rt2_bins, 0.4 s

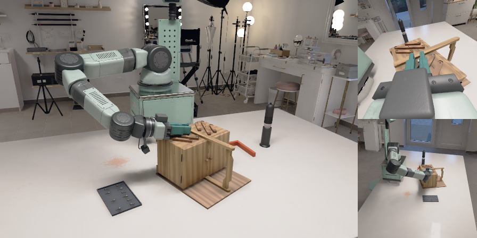R 366 -28 186, 3 99 -16, 100 -3 3, 14. Camera 1160 -374 549, -87 35 -35, 37 93 2

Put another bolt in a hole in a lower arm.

0 134 124 148 122 129 129 216
